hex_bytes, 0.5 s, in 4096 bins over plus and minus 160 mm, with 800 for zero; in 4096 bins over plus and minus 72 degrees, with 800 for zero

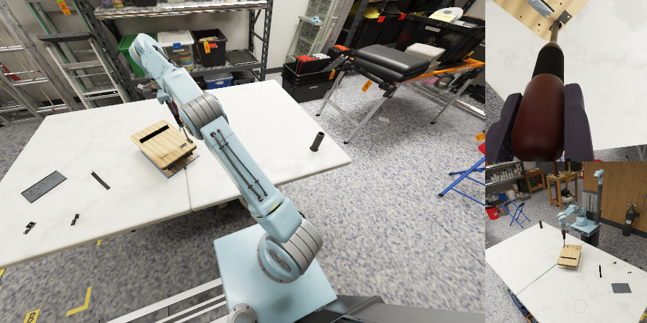R -288 383 601, 10 99 0, -24 2 97, 34. Base. Camera 672, 0 78 62, 100 0 0

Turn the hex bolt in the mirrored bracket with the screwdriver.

8197E97F47F77F7762A6B800800800
